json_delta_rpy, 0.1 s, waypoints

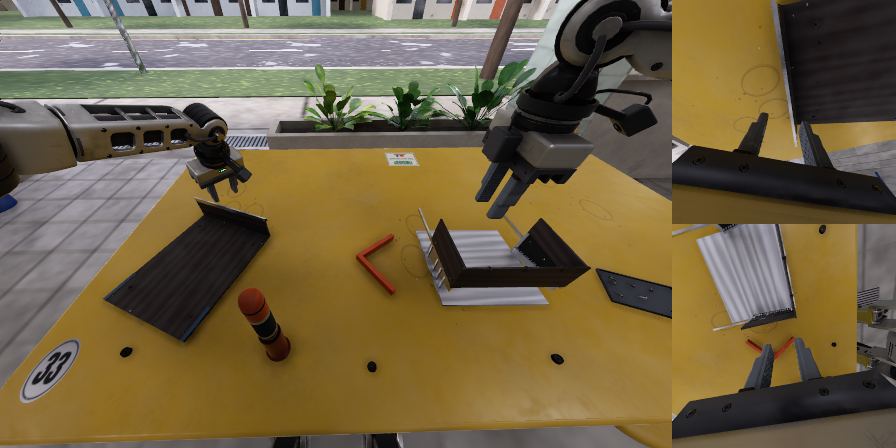R 393 -243 273, 0 0 -100, -100 0 0, 30. L 609 301 130, 23 23 -94, -73 68 -1, 44. Base. Head 0 45. Camera 121 0 498, 71 0 -71, 0 -100 0

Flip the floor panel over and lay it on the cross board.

{"right": {"position": {"x": -0.2, "y": -0.6, "z": 0.1}, "rotation": {"roll": -0.1, "pitch": -0.1, "yaw": -0.2}}, "left": {"position": {"x": 1.2, "y": 9.8, "z": -5.1}, "rotation": {"roll": -3.9, "pitch": 3.4, "yaw": 14.8}}, "base": {"forward": 0.2, "left": 0.1, "turn_left": 0.0}, "head": {"pan": 0.2, "tilt": 0.0}}
